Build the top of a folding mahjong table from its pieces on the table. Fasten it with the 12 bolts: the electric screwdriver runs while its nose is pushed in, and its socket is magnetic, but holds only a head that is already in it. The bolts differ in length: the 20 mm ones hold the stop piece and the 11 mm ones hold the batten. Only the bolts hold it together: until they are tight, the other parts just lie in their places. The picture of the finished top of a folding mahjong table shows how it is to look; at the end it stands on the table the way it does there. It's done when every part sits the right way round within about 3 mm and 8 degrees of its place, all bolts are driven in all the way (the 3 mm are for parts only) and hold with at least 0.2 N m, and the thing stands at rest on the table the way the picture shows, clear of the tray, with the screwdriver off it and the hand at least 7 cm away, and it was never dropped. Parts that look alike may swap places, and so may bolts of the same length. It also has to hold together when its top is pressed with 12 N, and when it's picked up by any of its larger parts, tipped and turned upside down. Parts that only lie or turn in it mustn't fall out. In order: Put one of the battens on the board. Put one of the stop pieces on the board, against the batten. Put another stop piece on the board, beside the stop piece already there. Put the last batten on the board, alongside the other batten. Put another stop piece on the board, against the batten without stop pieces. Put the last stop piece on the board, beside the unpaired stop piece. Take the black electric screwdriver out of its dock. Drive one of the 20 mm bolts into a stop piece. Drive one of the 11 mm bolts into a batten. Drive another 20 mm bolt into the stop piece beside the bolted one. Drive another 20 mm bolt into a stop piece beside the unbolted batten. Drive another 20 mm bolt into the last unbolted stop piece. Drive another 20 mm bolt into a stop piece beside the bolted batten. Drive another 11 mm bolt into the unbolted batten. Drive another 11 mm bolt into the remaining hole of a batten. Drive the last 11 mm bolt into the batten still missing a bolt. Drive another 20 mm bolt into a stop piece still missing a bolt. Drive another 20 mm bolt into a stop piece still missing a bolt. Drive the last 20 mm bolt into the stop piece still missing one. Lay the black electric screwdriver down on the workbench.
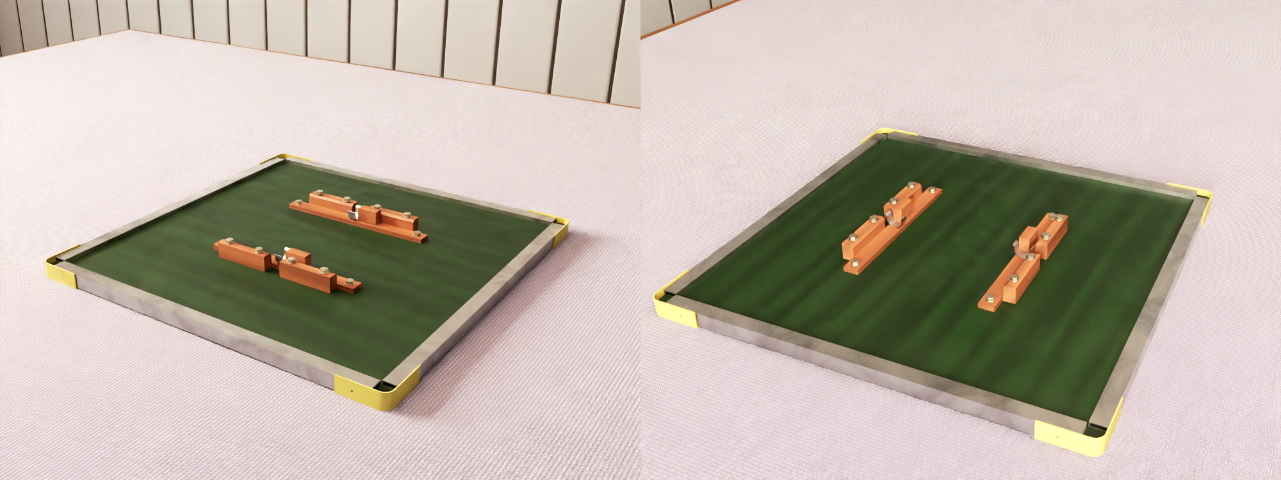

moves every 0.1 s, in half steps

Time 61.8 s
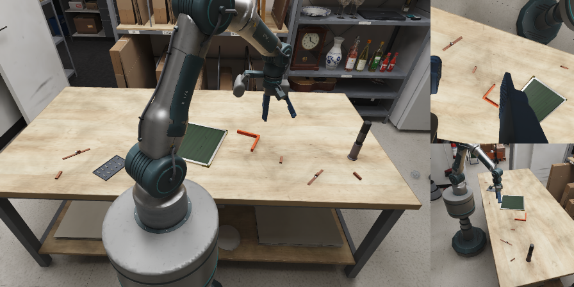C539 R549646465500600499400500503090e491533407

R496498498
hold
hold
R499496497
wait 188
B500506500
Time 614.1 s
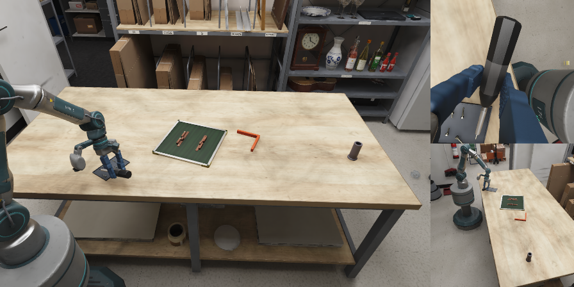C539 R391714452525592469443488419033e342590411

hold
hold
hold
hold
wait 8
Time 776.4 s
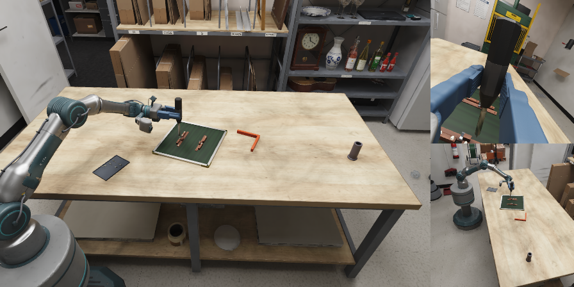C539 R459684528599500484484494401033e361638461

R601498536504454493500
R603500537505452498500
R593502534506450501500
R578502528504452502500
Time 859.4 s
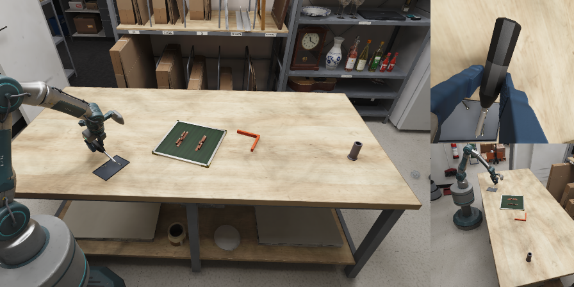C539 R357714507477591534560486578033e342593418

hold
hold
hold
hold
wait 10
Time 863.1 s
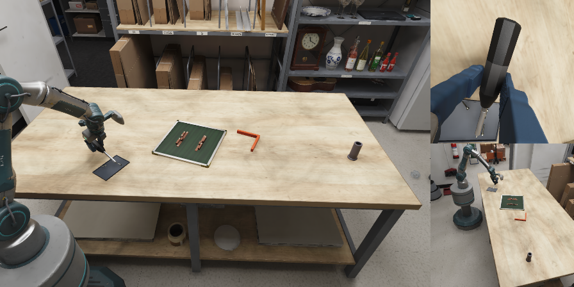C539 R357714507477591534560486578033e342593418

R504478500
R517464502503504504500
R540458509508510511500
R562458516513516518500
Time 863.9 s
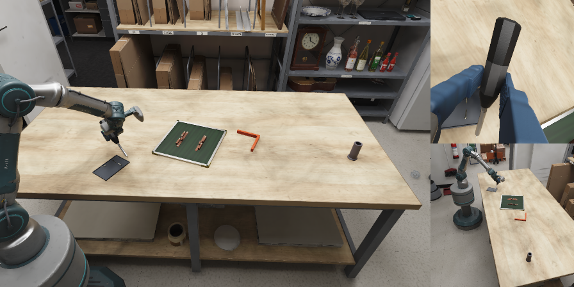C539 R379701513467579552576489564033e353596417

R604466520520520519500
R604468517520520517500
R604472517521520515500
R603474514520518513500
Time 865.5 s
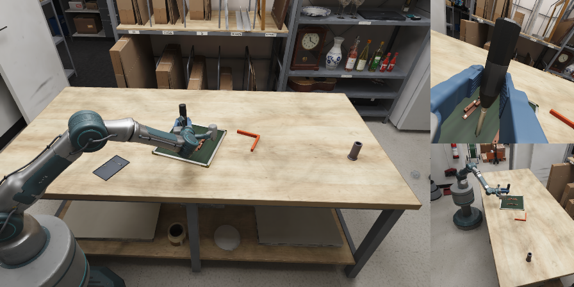C539 R466685521492518598600498509033e399627417

R557494482525522504500
R546500485521518502500
R533508492515512501500
R524512497509508500500
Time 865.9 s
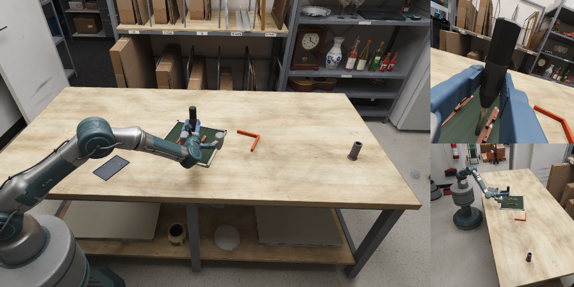C539 R478686518506500600600500494033e403633417

R512514499
R503510499
hold
R496498498502500501500
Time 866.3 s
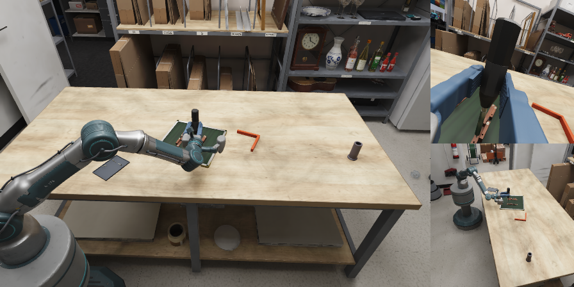C539 R480689518508499600600500492033e404636418

hold
hold
hold
hold
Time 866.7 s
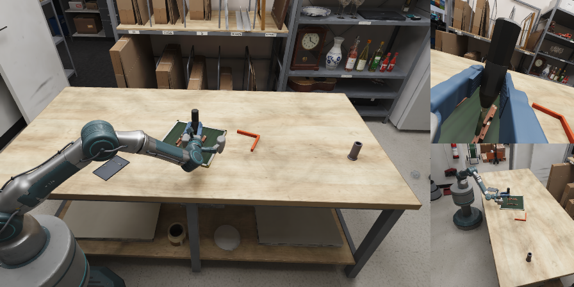C539 R480689518508498600600500492033e405636418

hold
hold
hold
hold
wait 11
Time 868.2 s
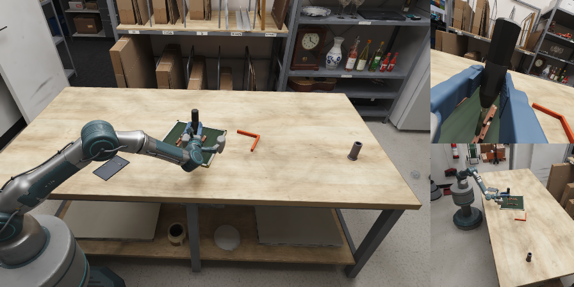C539 R480689518508498600600500492033e404636418

hold
hold
hold
hold
R497496496
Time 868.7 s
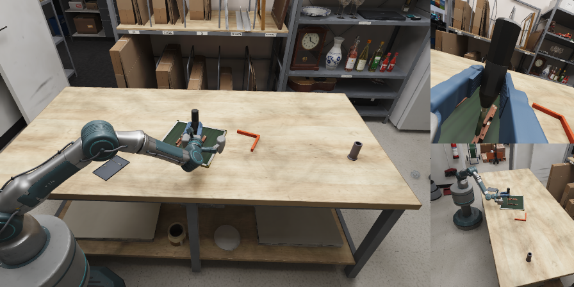C539 R480689518508498600600500492033e404636418

R496500494
R495504493
R496504494
R496502495
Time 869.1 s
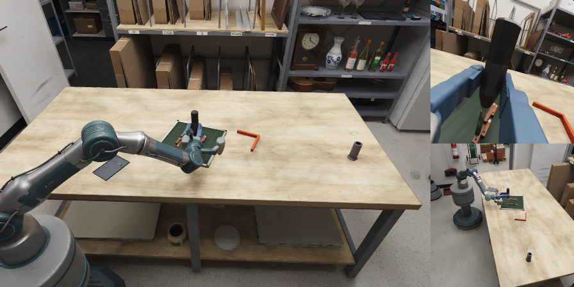C539 R480691517508498600600500492033e405637418

hold
R496496498
hold
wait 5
R498498499
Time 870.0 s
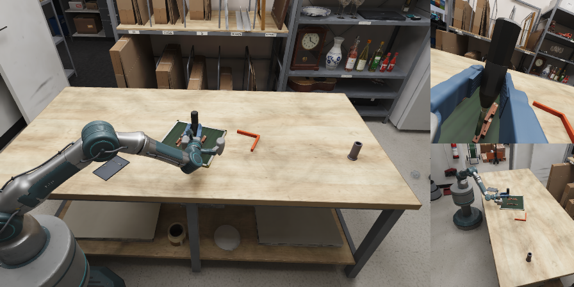C539 R480691517508498600600500492033e405637418

R498500499
R499500497
R499498497
R499498497
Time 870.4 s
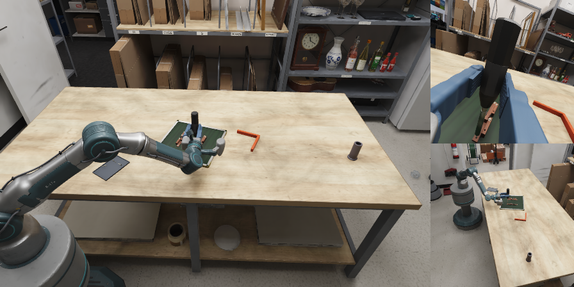C539 R480692517508498600600500492033e405637418

R498500499
hold
R496498498
hold
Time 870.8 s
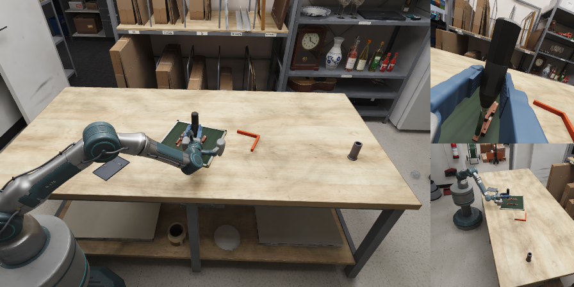C539 R480693517508498600600500492033e405638418

hold
R498496499
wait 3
R496498498
R496502498
R497502496
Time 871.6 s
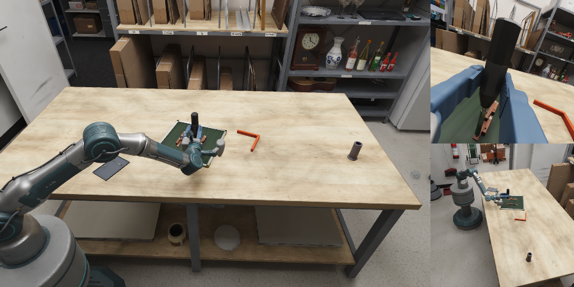C539 R480693517508498600600500492033e406638418

R497502496
R497502496
R497506496
R496510498
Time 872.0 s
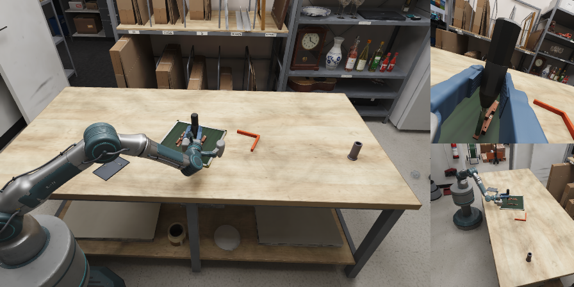C539 R480694517508498600600500492033e406639418

R496510498
R496508498
R496508498
hold
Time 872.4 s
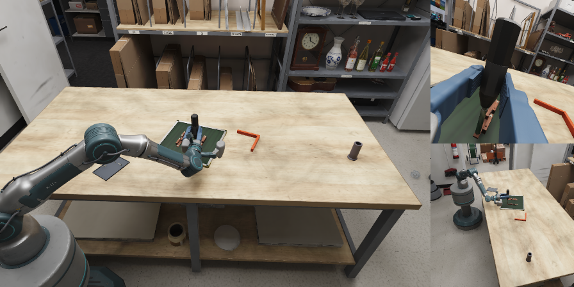C539 R480695516508497600600500492033e406640418

hold
hold
R496506498
hold
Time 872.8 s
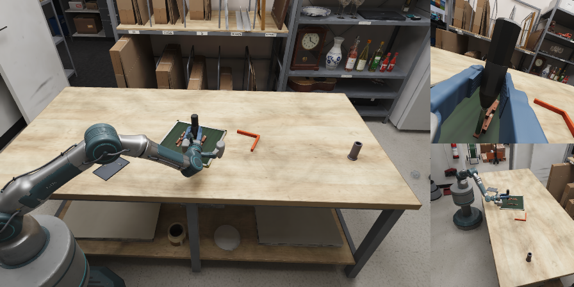C539 R480695516508497600600500492033e406640418

R496506498
R496508498
hold
hold
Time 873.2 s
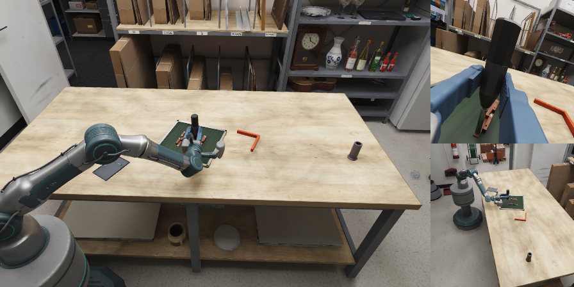C539 R480695516508497600600500492033e406640418

hold
hold
hold
hold
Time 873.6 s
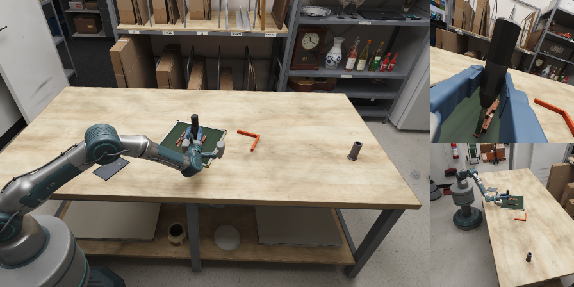C539 R480695516508497600600500492033e406640418

hold
hold
R495506497
hold
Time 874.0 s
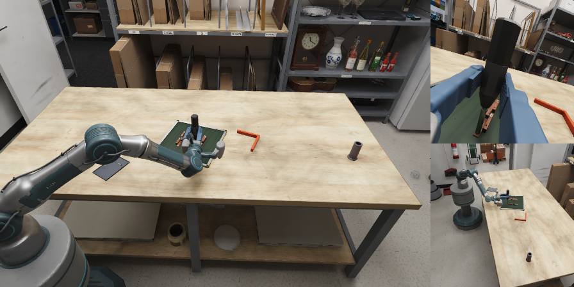C539 R480696516508497600600500492033e406640418

R496508498
hold
hold
hold
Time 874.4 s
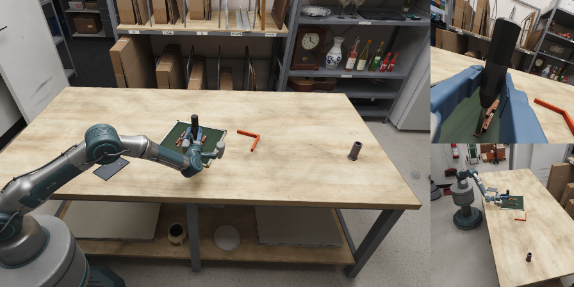C539 R480696516508497600600500492033e407640418

hold
hold
hold
R496508498
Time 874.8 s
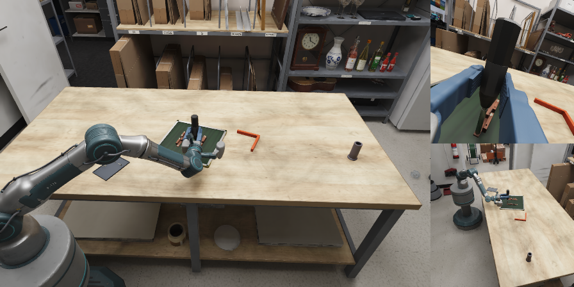C539 R480696516508497600600500492033e407640418

hold
hold
hold
hold
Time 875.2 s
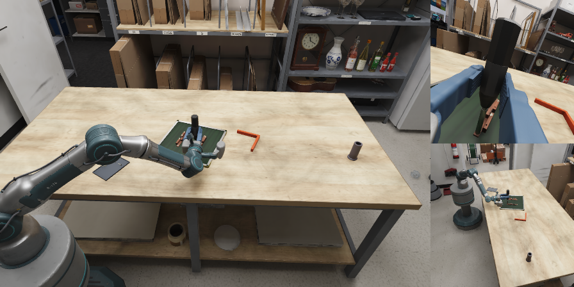C539 R480696516508497600600500492033e407640418

hold
hold
hold
hold
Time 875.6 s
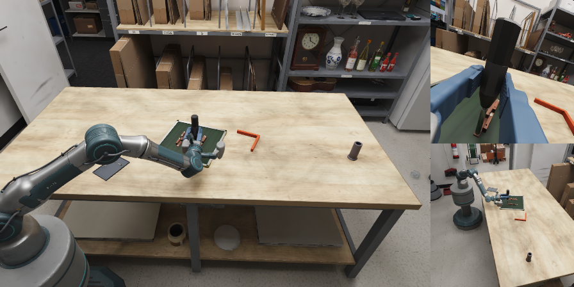C539 R480696516508497600600500492033e407640419

R496504498
R496498500497500501500
R495492509490500502500
R496498525476500503500
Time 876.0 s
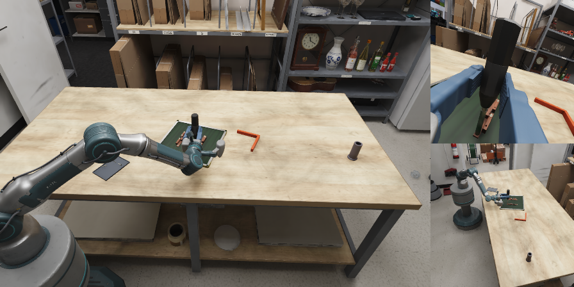C539 R480695518508503600600500492033e406639419

R497504537466500505500
R500510540463500506500
R500512540461500505500
R501516538461500505500
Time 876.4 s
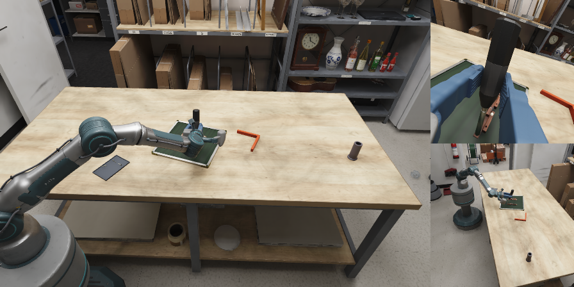C539 R480698527506532595600500493033e402636422

R501516537465502502500
R502512530472502502500
R502504528479502501500
R502494526484502501500
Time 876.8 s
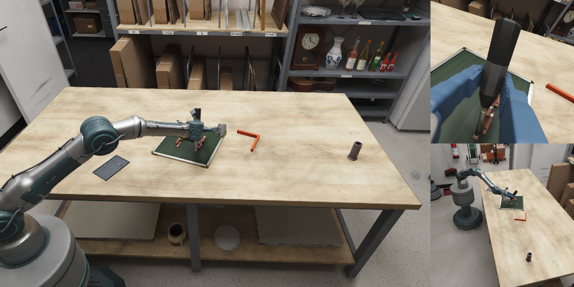C539 R481701533506551586600501492033e401639427

R501484525487502500500
R501474525488500501500
R500472522493500501500
hold
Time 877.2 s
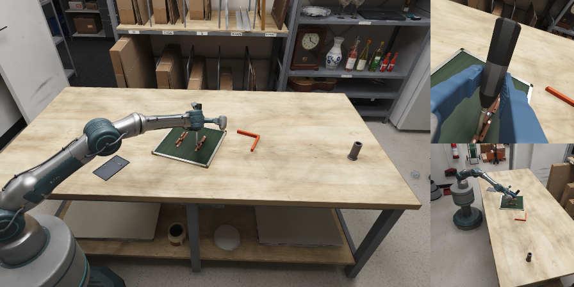C539 R482698539506558581600501492033e401643431

hold
R497492496500500500500
hold
hold
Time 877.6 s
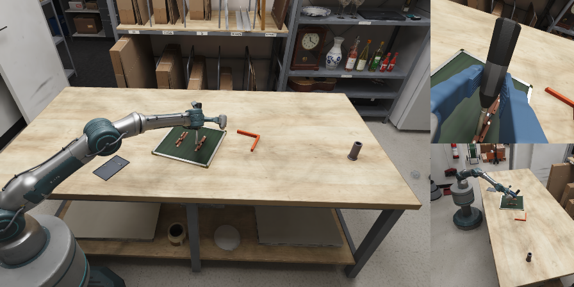C539 R482697539506558581600500492033e401643432

hold
R497496496
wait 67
R495490497
R487478495503498499500
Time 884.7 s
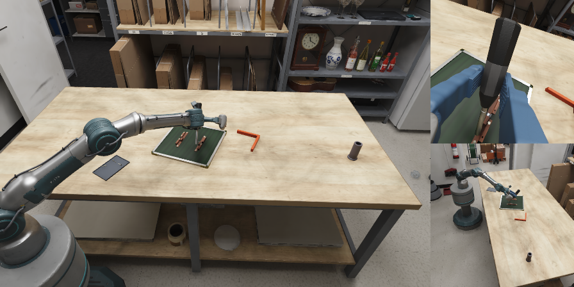C539 R481697539506558581600500492033e400643432

R470466489504494500500
R445460481511484501500
R422462473515476501500
R404466469518472500500
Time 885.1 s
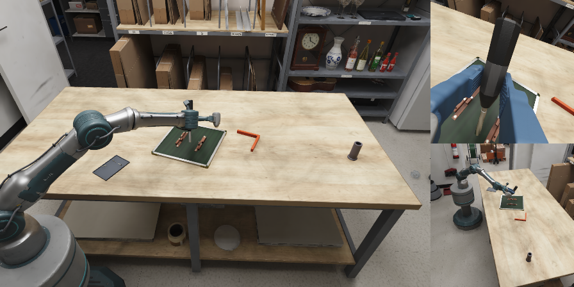C539 R469690535496551586600500504033e396633428

R392470465520472501500
R389474461519472503500
R389478461516472504500
R390482464515474506500
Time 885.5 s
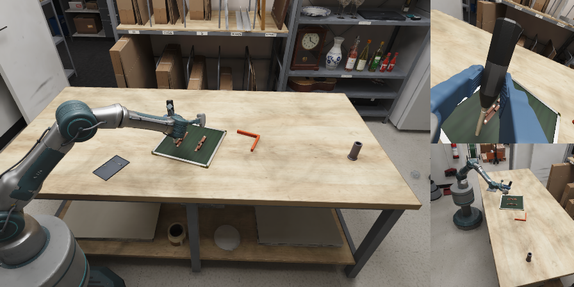C539 R447685528479539590597500523033e389620422

R391486462515476506500
R393488459513476505500
R392492456512476506500
R389494457512476506500
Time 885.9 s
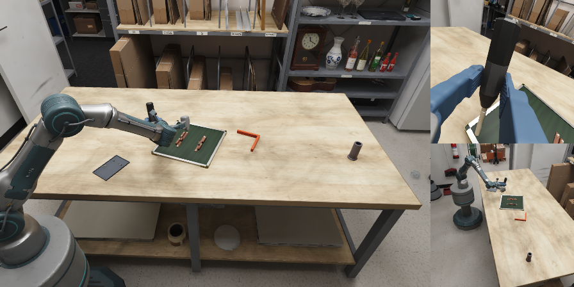C539 R425684519464529589593500537033e383612418

R387496458512476506500
R386496460514476507500
R387500458513476509500
R389502457513474509500
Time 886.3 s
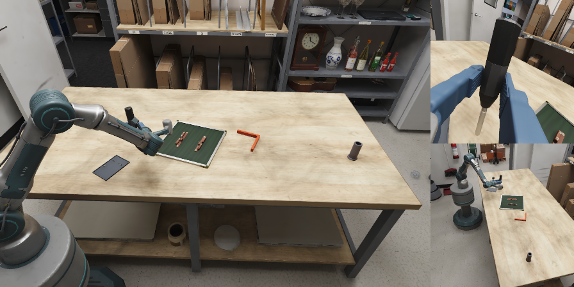C539 R402684511450518584586500551033e378607416

R394504457514470512500
R398506457516468513500
R408510460515468514500
R422512464513472514500
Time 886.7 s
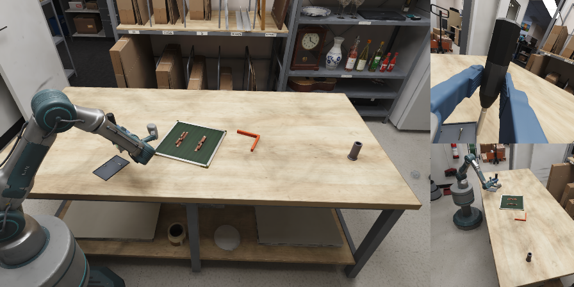C539 R382686503432505574574500568033e378609418

R439518471510476512500
R453522478507484508500
R467522485504490505500
R480520492
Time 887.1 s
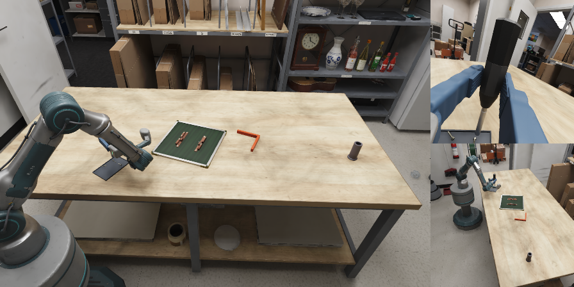C539 R374691499425498567567500575033e381613423

R491514495
hold
hold
R496496498
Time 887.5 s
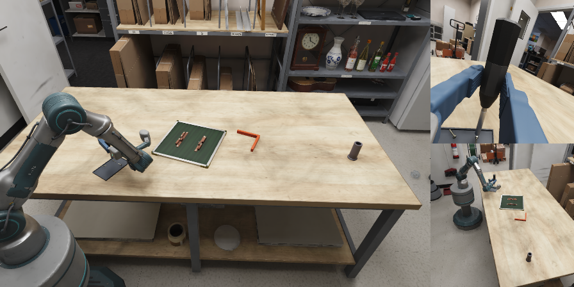C539 R373693499425498566566500575033e382614424

hold
hold
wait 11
R498500499
R497506501
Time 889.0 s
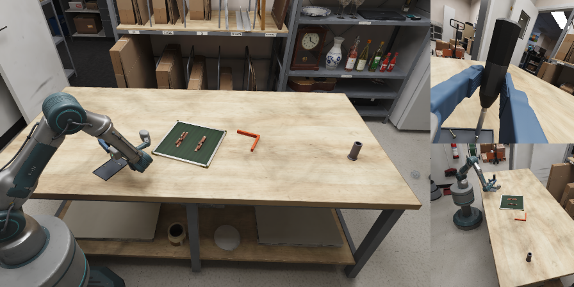C539 R373693499425498566566500575033e382614424

R496510503
R497510501
R499508497
R499504497
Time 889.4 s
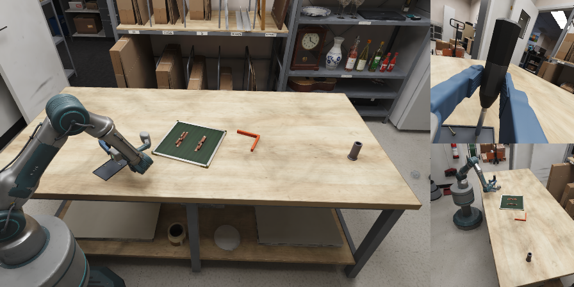C539 R373696499425498566566500575033e383616425

R496502498
R496500498
R496502498
hold
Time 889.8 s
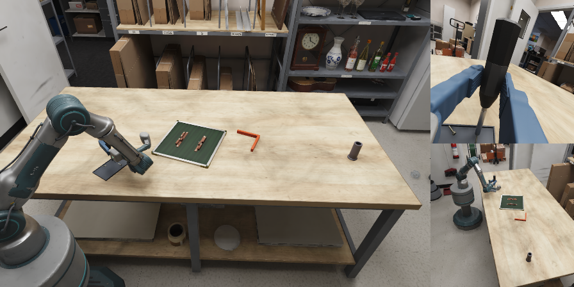C539 R373696499425498566566500575033e383617425

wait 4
R499498497
R504498497
R507498495
R509498496500498500500
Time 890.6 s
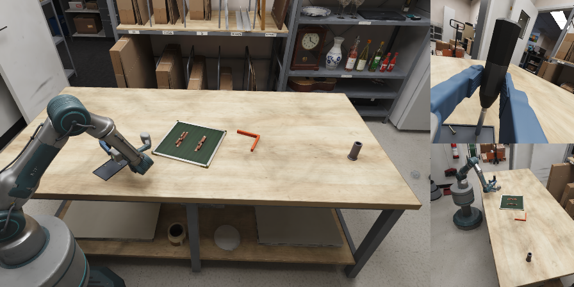C539 R374696499425498566566500575033e384617425

R509498496
R508500497
R507500495
R507498495
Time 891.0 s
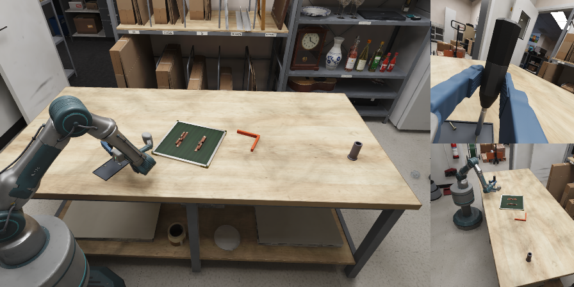C539 R376696499425497566566501575033e385618425

R507498495
R507500495
R509500496
R509498496
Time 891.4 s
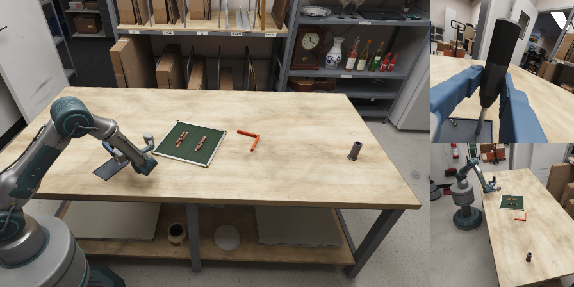C539 R378696498425497566566501575033e386618425

R507498495499498497500
R507498495
R507498495
R506498496
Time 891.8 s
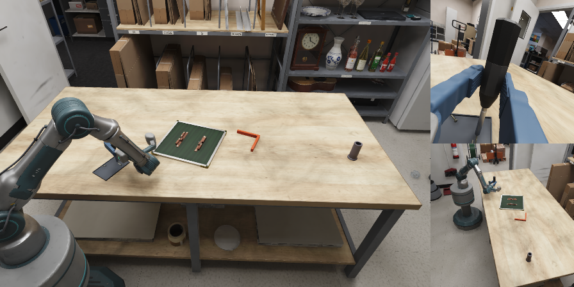C539 R380696497424498565565501576033e387619424

R505498498
hold
hold
R498494499
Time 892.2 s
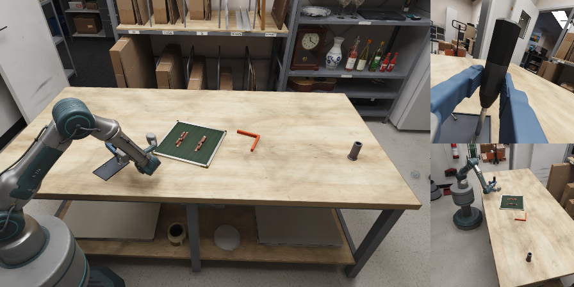C539 R381696497424498565565501576033e387619424

R498490499
R498484499
R496480498
R497480496
